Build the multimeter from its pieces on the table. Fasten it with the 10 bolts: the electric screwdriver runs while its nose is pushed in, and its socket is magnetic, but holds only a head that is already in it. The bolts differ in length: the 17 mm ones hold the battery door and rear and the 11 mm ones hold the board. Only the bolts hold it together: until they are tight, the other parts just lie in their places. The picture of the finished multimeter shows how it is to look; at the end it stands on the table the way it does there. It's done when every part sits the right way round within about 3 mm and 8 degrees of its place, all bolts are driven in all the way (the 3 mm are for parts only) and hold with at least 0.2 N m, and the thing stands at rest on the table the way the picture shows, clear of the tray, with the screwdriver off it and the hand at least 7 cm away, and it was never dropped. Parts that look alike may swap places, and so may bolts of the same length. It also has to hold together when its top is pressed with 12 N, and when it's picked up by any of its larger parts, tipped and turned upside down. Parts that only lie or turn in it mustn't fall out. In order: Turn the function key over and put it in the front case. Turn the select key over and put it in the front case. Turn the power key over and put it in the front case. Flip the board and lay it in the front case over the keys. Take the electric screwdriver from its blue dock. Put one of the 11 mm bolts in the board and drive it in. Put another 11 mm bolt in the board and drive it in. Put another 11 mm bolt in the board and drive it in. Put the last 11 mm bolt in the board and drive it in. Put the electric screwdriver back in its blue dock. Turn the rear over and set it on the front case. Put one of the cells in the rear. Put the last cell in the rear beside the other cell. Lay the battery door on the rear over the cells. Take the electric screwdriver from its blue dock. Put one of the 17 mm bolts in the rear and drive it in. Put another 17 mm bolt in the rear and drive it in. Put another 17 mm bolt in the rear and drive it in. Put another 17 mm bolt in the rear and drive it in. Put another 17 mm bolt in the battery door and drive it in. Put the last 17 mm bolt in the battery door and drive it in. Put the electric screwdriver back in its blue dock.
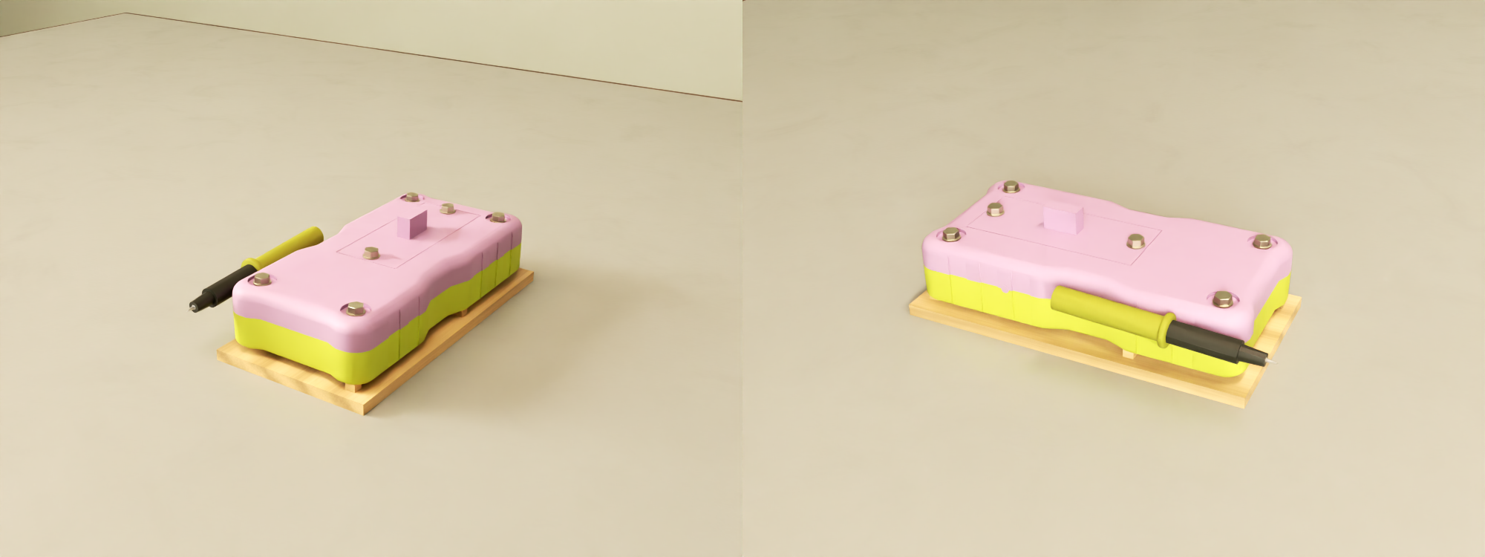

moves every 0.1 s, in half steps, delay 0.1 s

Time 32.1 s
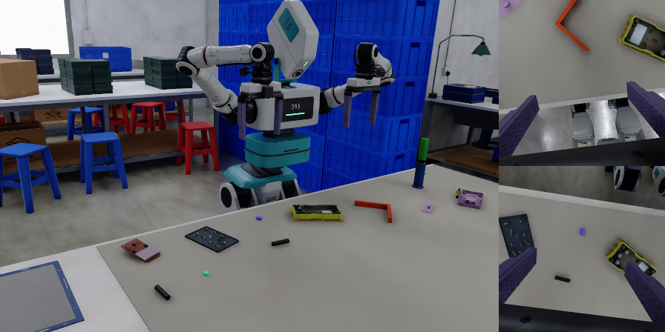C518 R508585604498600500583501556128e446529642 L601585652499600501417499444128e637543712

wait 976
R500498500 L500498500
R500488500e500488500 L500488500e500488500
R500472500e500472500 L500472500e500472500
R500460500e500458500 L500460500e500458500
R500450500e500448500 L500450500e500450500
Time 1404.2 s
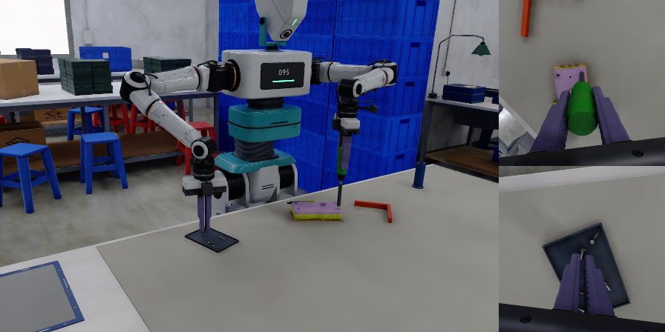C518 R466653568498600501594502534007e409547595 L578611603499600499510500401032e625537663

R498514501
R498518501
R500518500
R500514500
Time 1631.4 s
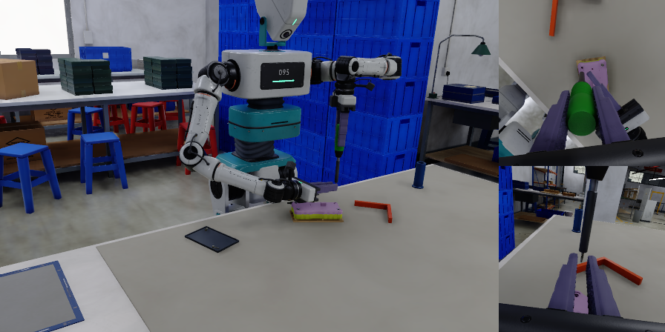C518 R576631615582511556556500417014e453605604 L577595617499600499507499400032e631532672

R435516458484518525500 L500522500
R428520454479524536495 L500536500
R422522450479528542500 L500546500
R421522448482528543500 L498546501
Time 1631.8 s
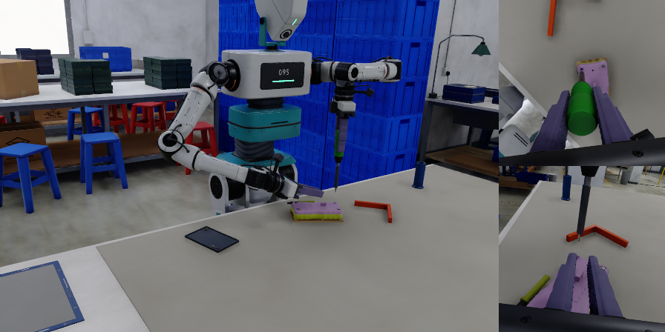C518 R562635606584536540543500410017e436594599 L577602617499600499507499400032e631535672

R425520453487528541500 L498536501
R429518458489526540500 L500524500
R426518457490526542500 L500512500
R421520453491530546500 L500504500
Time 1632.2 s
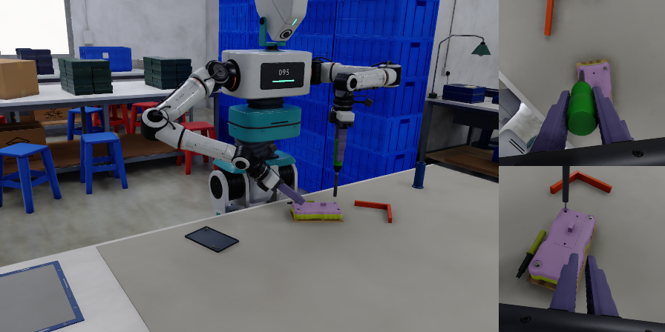C518 R545640596574564519524501403012e424575591 L577609617499600499507499400032e631539671

R415520449494532547500
R411520450497534548500
R409518457502544544500
R407518462505558537500
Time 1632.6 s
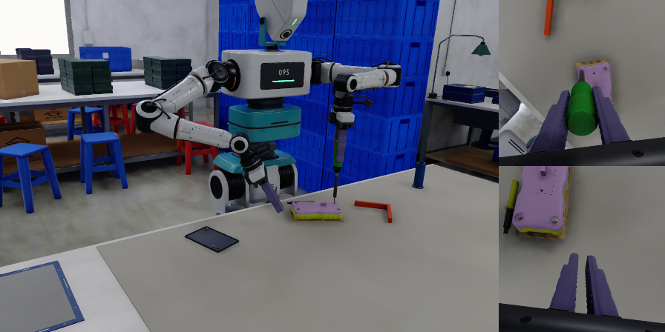C518 R526644585550587500498501400012e420569591 L577609617499600499507499400032e631540671

R404518465506570528500
R399518469508578522500
R400516473512582521500
R402516477515582518500e485476506
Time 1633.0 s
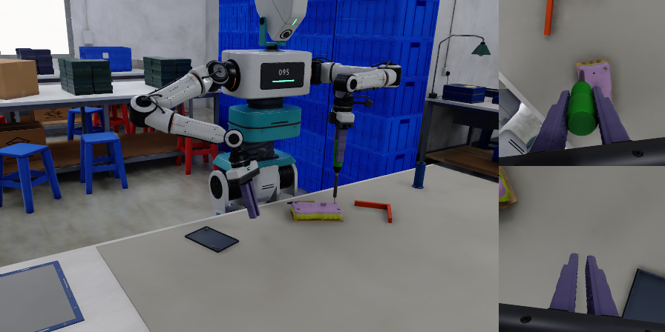C518 R504648578527595485446502416012e415565594 L577609617499600499507499400032e631540671

R402516479516582515500
R402516479518582513500
R403516481521582511500
R406514484522580507500
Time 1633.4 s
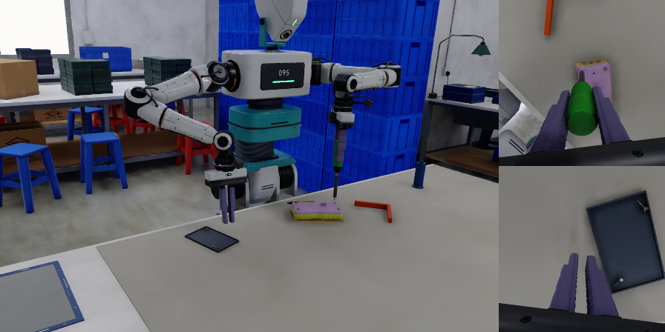C518 R481651573507599488407502464012e410559596 L577609617499600499507499400032e631540671

R422512486518568504500
R443508489513552501500
R467504493509530501500
R489502498
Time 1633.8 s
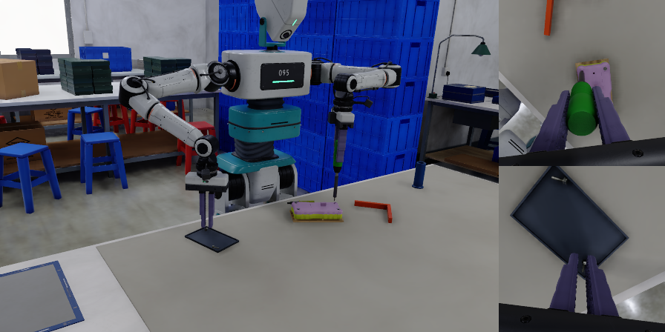C518 R465654571501600498401502511012e406551598 L577609617499600499507499400032e631540671

R497500499500502500500
hold
hold
hold
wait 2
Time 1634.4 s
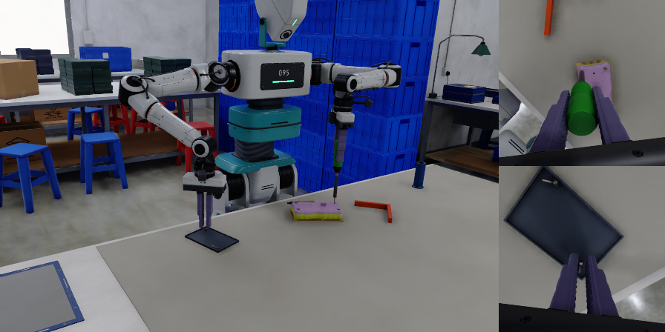C518 R465654571502600499401502513012e406550599 L577609617499600499507499400032e631540671

hold
hold
hold
hold
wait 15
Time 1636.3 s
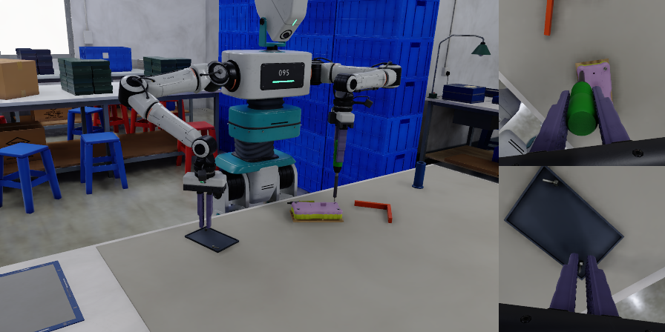C518 R465654570502600499401502513012e406550599 L577609617499600499507499400032e631540671

hold
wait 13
L500500500
hold
L500502500
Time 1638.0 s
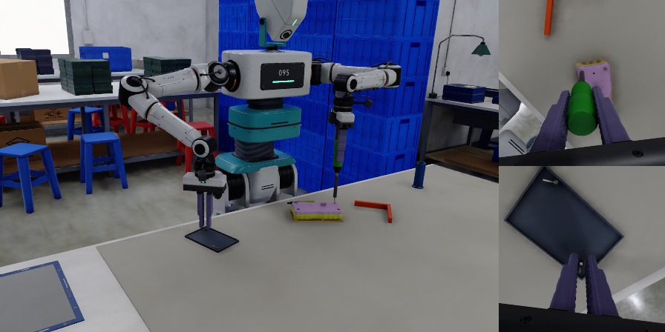C518 R465654570502600499401502513012e406550599 L577609617499600499507499400032e631540671

L499502498
L499504498
L500504500
hold
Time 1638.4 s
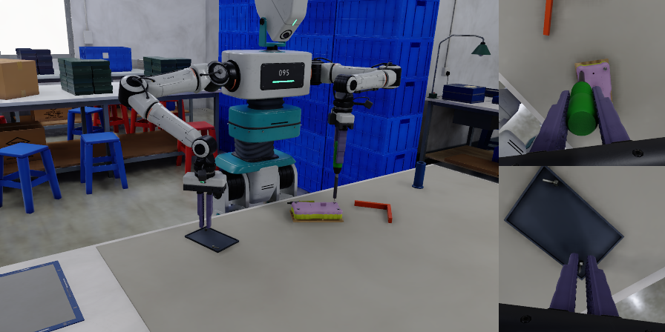C518 R465654570502600499401502513012e406550599 L577610617499600499507499400032e631540671

L501502502
hold
L500500500
hold
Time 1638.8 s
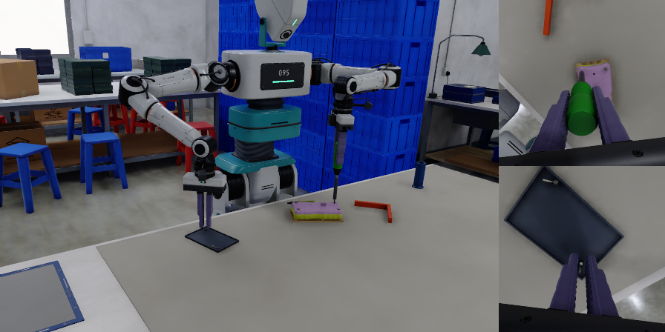C518 R465654571502600499401502513012e406550599 L577611617499600499507499400032e631541671

hold
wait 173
R499506503500498500500
R499512503
R500518500
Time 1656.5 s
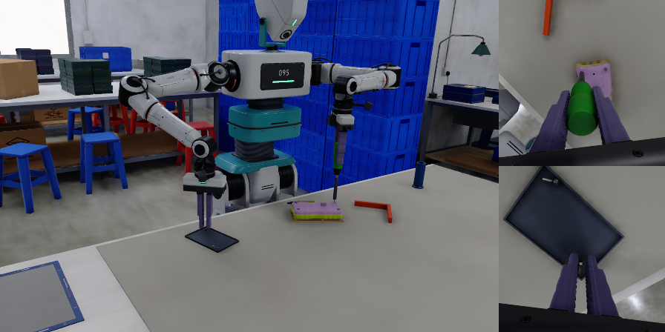C518 R465655571501600499401502512012e406551599 L577611617499600499507499400032e631541671

R500518500
R500516500
R500512500
hold
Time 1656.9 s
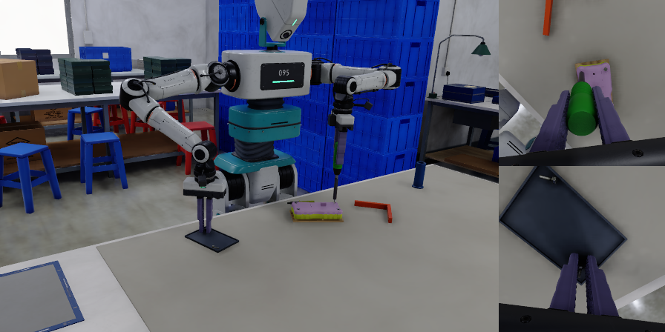C518 R465658571502600499401502512012e407553598 L577611617499600499507499400032e631541671

hold
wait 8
R500502500500498500497
hold
R500502500500500500500
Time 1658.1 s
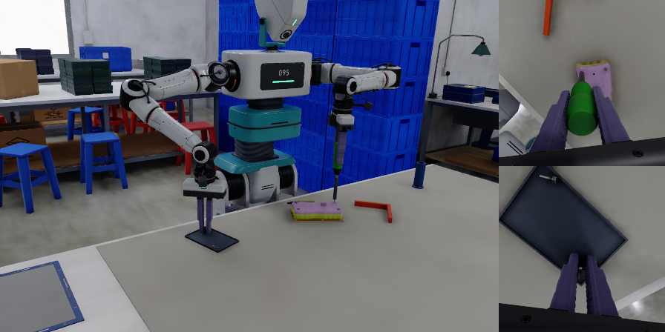C518 R465659571501600499401502511012e407553598 L577611617499600499507499400032e631541671

R500502500500500500497
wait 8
R500498500
R500492500
R499486498
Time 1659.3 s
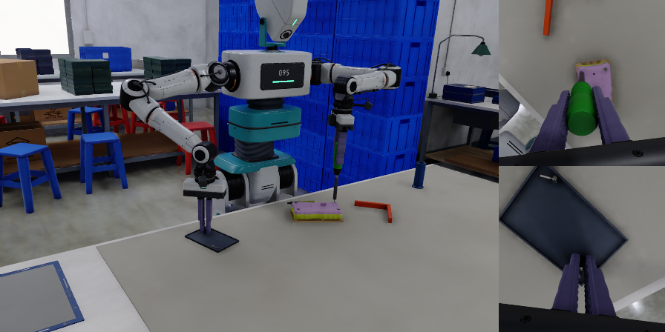C518 R465659571502600499401502511008e407553598 L577611617499600499507499400032e631541671

R500484494
R501488485
R502496476
R502504476
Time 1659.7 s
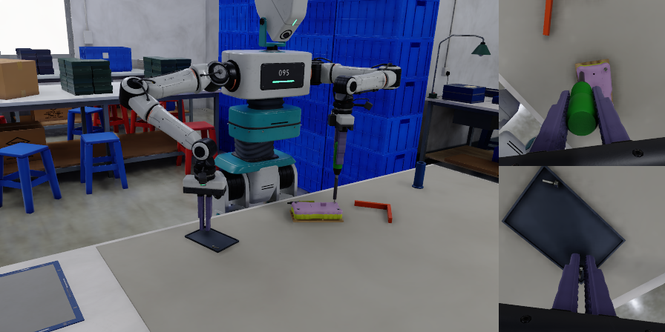C518 R465656569502600499401502511008e407552598 L577611617499600499507499400032e631541671

R501510487
R500512496
R499512498
R500510500
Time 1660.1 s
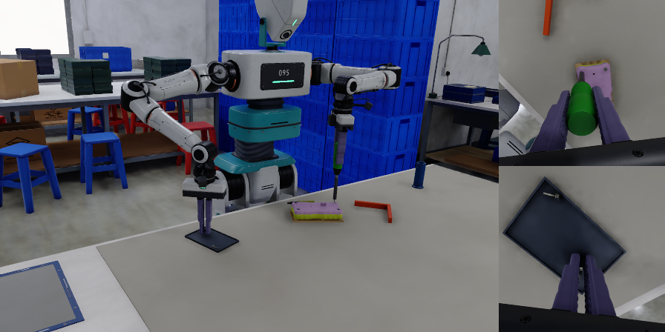C518 R465657566502600499401502511008e408554598 L577611617499600499507499400032e631541671

hold
hold
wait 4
R500500500500500500504
hold
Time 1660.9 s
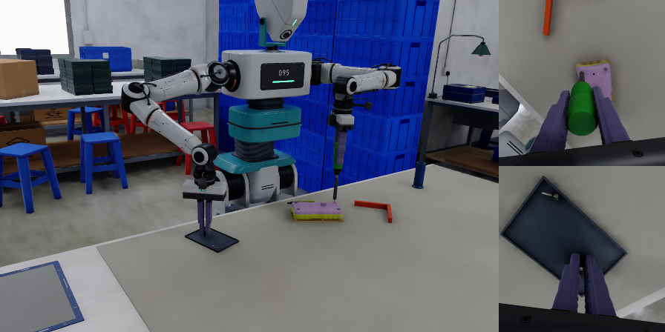C518 R465658566502600499401502511008e408555597 L577611617499600499507499400032e631541671

hold
R501500502
R500500506
R500500511
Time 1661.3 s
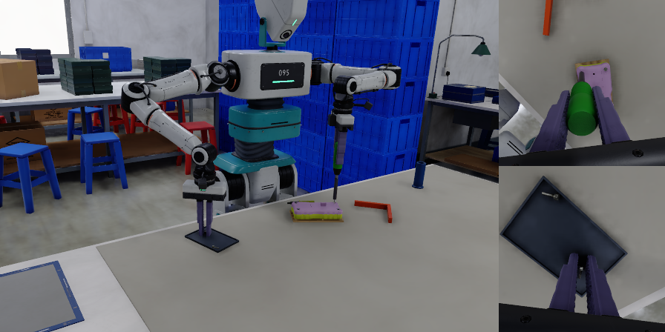C518 R465658566502600499401502511012e408555597 L577611617499600499507499400032e631541671

R501500515
R502500516
R502500516
R503502514
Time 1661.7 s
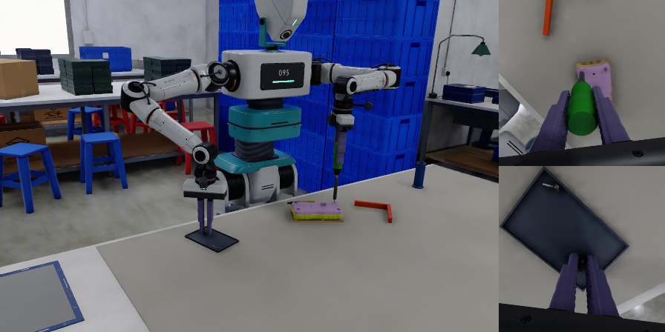C518 R465658569502600499401502511012e408554598 L577611617499600499507499400032e631541671

R502502510
hold
hold
hold
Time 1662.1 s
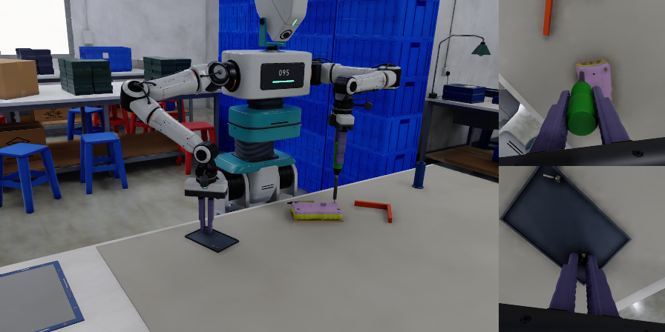C518 R466659571502600499401502511012e407554598 L577611617499600499507499400032e631541671

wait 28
R501500502
hold
R499500503
hold
hold
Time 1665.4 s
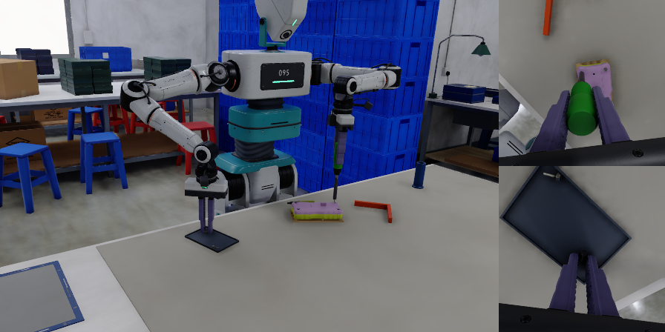C518 R466659571502600499401502511012e407554598 L577611617499600499507499400032e631541671

R500500500
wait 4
R500500500500500500496
hold
R500500500500500500496
hold
hold
R500500500500502500497
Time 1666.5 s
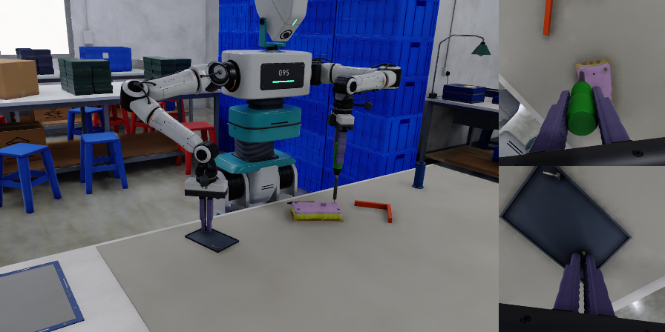C518 R466659572501600499401502511007e407554598 L577611617499600499507499400032e631541671

hold
R500500500500500500500
hold
hold
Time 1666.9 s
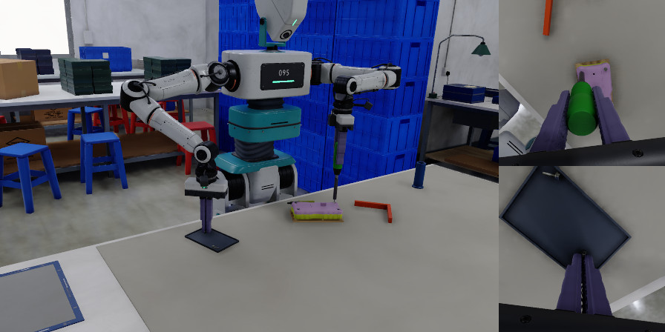C518 R466659572501600499401502512003e407554598 L577611617499600499507499400032e631541671

hold
R500500500500500500497
hold
hold
R500500500500500500504
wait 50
R500496500
R500484500
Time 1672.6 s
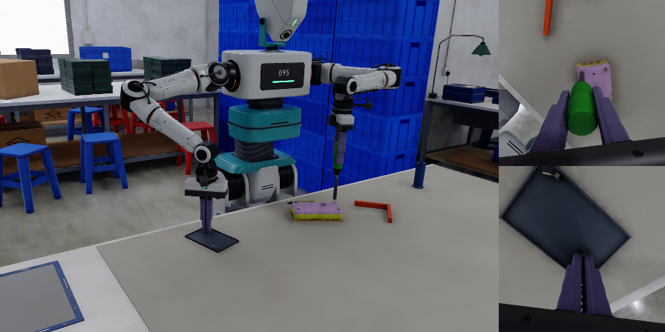C518 R466659572501600499401502512003e407554598 L577611617499600499507499400032e631541671

R509472501498492501500
R528468507494474500500
R550472513487454500500
R572480520482436498500
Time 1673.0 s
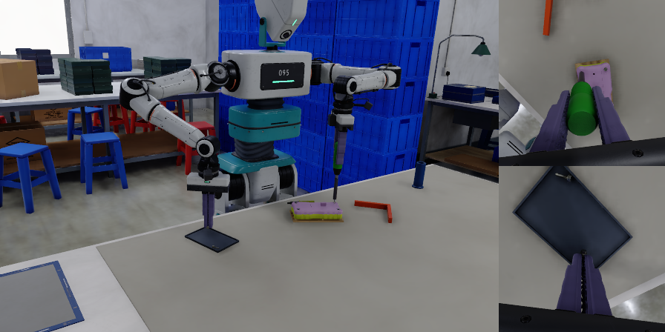C518 R469653572502600497400502503003e407552598 L577611617499600499507499400032e631541671

R587486523478426493500
R594490523479422491500
R595490525481420488500e521528488
R596490528483420483500
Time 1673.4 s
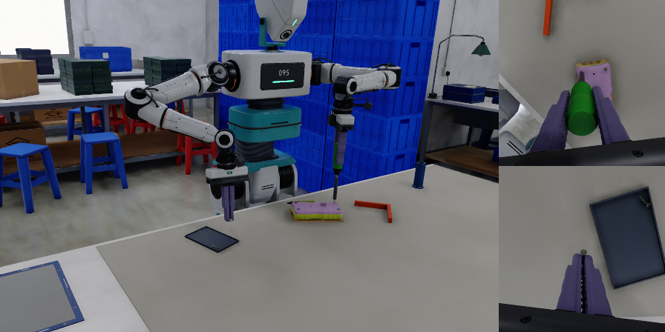C518 R487650576510598485413501451003e411561596 L577611617499600499507499400032e631541671

R595490531484420480500
R595490533488420479500
R596488535492420478500
R594488535496420478500
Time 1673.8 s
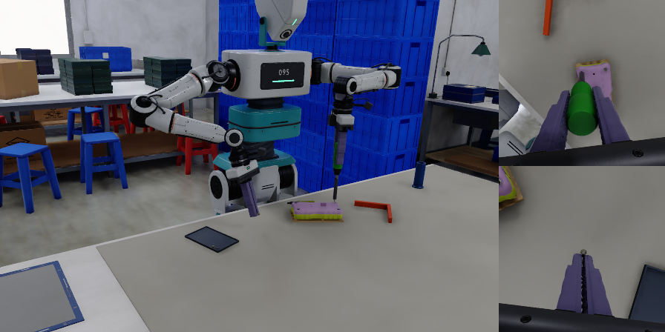C518 R509647583533594486458501409003e415565594 L577611617499600499507499400032e631541671

R593488538498420477500
R590488541502420476500
R586486541504422475500
R583486540508426476500
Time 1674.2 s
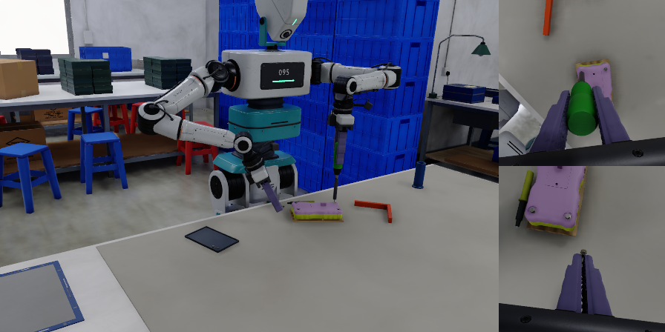C518 R531645592550586511518502402003e423571589 L577611617499600499507499400032e631541671

R577486542513442472500
R567484541519466465500
R556484537522488462500
R545490528523500464500
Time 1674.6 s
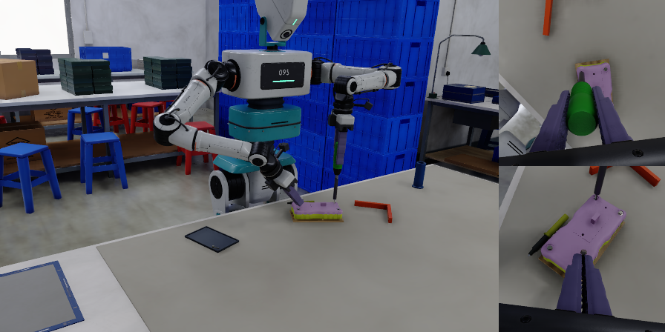C518 R548641601557571541557502418003e436578586 L577611617498600499507499400032e631541671

R530502519518504474500
R516516509510504486500
R506524504
R501526502
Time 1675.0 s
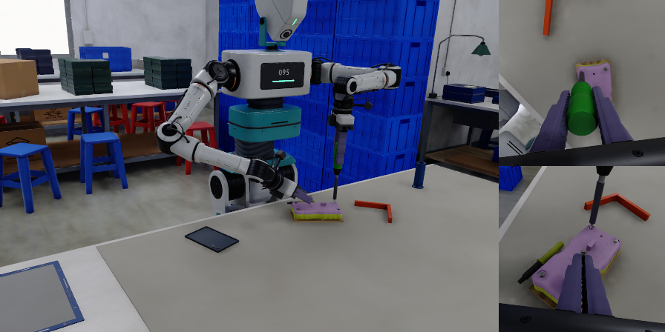C518 R555641605570553549557501418003e437586591 L577611617499600499507499400032e631541671

R500520500500500500500
R498514501
R498508501
hold
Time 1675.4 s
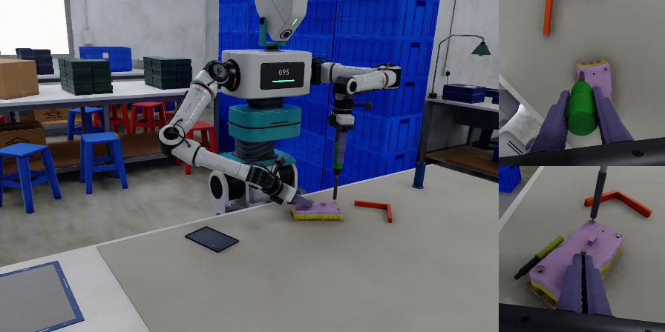C518 R555645605570552549557501418003e438588592 L577611617499600499507499400032e631541671

L500500500
hold
hold
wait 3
L500502500
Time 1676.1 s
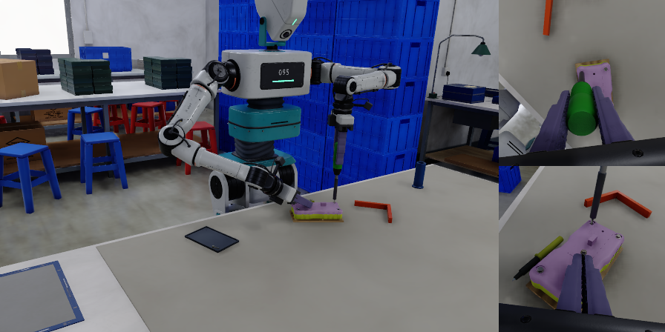C518 R555645605571551549557500418003e437588592 L577611617499600499507499400032e631541671

L500508500
L500512500
L500512500
L500512500
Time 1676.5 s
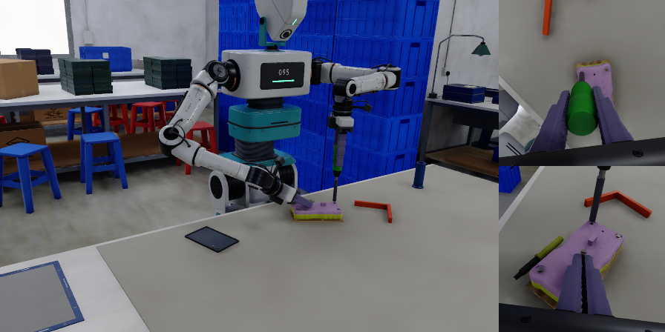C518 R555645605571551549557500418003e437588592 L577614617499600499507499400032e631542671

L500514500
hold
L500510500
L500510500
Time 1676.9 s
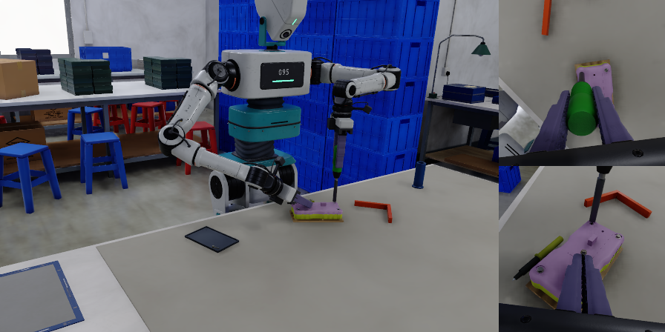C518 R555645605571551549557500418003e438588592 L577614617499600499507499400032e631542671

L500512500
hold
hold
hold
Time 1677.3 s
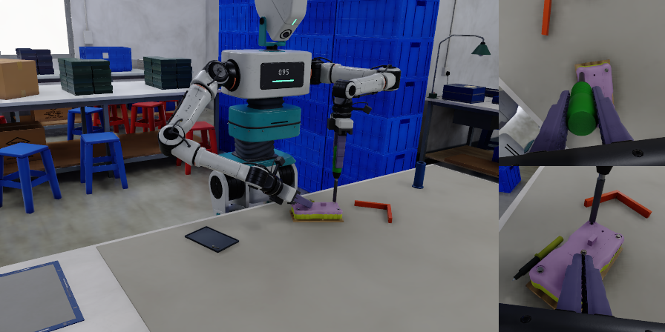C518 R555645605571551549557500417003e438588592 L577615617499600499507499400032e631542671

hold
Le501524504
hold
L503512501
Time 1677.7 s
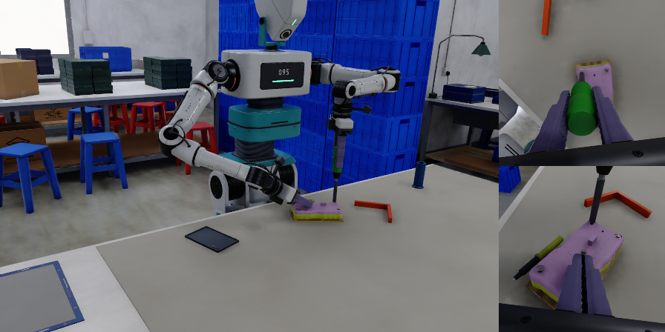C518 R555645605571551549557500417003e438588592 L577615617499600499507499400032e631544671

hold
L500512500
L500512500
hold
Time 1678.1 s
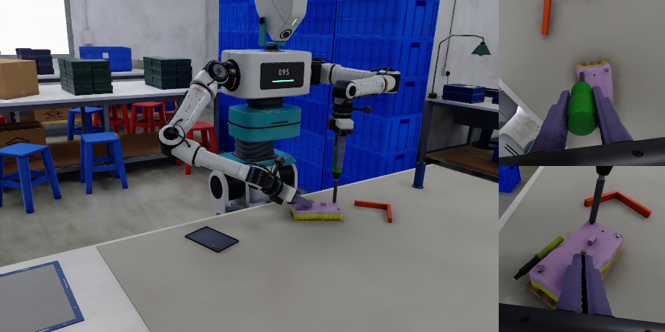C518 R555645605571551549556500417003e438588592 L577615617499600499507499400032e631545671

hold
hold
L500512500
hold
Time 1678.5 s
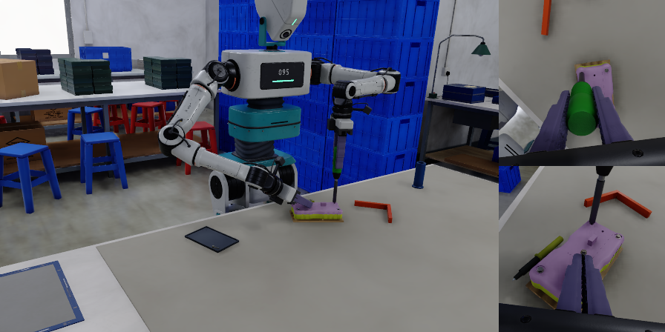C518 R555645605571551549556500417003e438588592 L577615617499600499507499400032e631545671

hold
L501512502
hold
L500512500
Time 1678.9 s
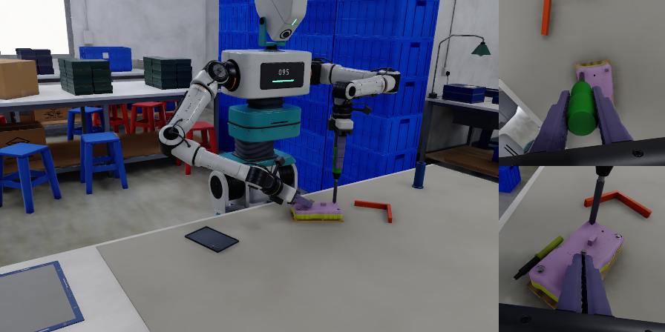C518 R555645605571551549556500417003e438588592 L577615617499600499507499400032e631545671

hold
hold
L501512502
hold
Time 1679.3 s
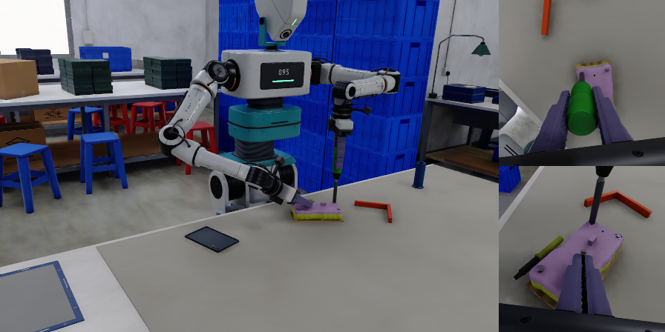C518 R555645605571551549556500417003e438588592 L577615617499600499507499400032e631545671

hold
hold
L500512500
hold
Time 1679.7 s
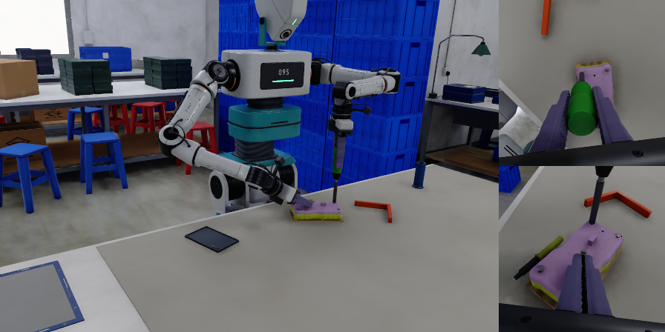C518 R555645605571551549556500417003e438588592 L577616617499600499507499400032e631545671

hold
hold
hold
L501512502
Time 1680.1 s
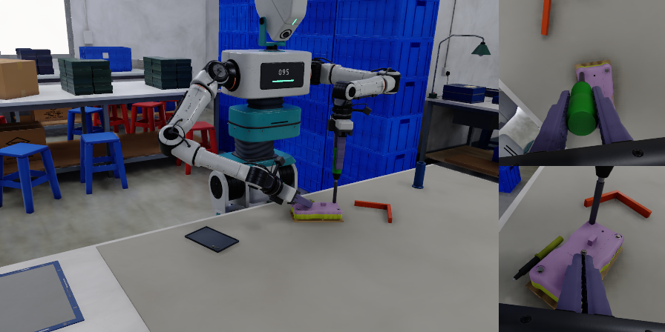C518 R555645605571551549556500417003e438588592 L577616617499600499507499400032e631545671

hold
hold
hold
L500512500
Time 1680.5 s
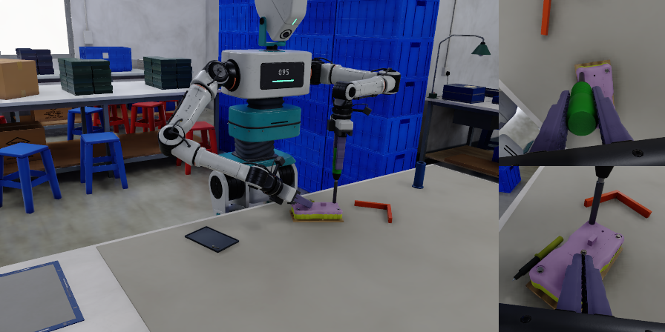C518 R555645605571551549556500417003e438588592 L577616617499600499507499400032e631546671

hold
hold
L501512502
hold
